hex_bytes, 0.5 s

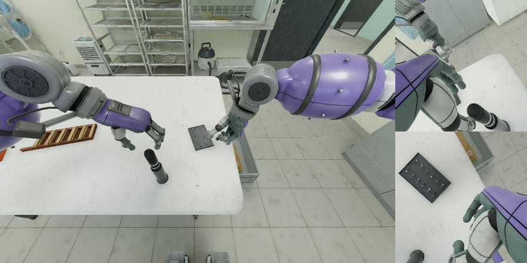R 49 358 264, -71 66 -26, 56 74 36, 22, tips 17 21 106, 17 72 107, 7 44 74, -10 40 66. L -145 297 202, 0 100 1, -99 0 -17, 51, tips 15 -14 124, 24 -80 125, 6 -81 125, -10 -40 66. Base. Head 0 50. Camera 1308, 0 77 64, 100 0 0

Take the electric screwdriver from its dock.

800800800800800800C4680080080080080080080080080080080080081A806897800800800754800800800800800800800800800800800800800800800800800
